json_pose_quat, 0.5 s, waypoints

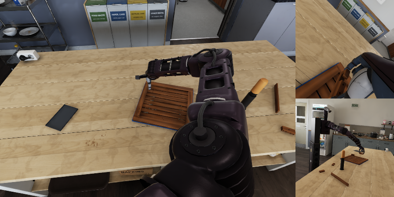R 467 -521 856, 0 1 -100, 72 -69 -1, 39, tips 13 4 104, 12 73 105, 5 38 53, -9 36 47, -18 35 42. Base. Head -51 50. Camera 99 -63 1427, 41 -50 -77, -77 -63 0
{"arm": {"position": [0.467, -0.521, 0.856], "rotation": [0.007, -0.919, -0.394, -0.001], "gripper": 0.039, "thumb": [0.013, 0.004, 0.104], "index": [0.012, 0.073, 0.105], "middle": [0.005, 0.038, 0.053], "ring": [-0.009, 0.036, 0.047], "little": [-0.018, 0.035, 0.042]}, "base": [0.000, 0.000, 0.000], "head": [-0.886, 0.873]}

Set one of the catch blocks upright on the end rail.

{"arm": {"position": [0.464, -0.565, 0.837], "rotation": [0.005, -0.970, -0.243, -0.002], "gripper": 0.023, "thumb": [0.014, 0.020, 0.104], "index": [0.013, 0.058, 0.104], "middle": [0.005, 0.037, 0.053], "ring": [-0.008, 0.035, 0.048], "little": [-0.018, 0.034, 0.043]}}
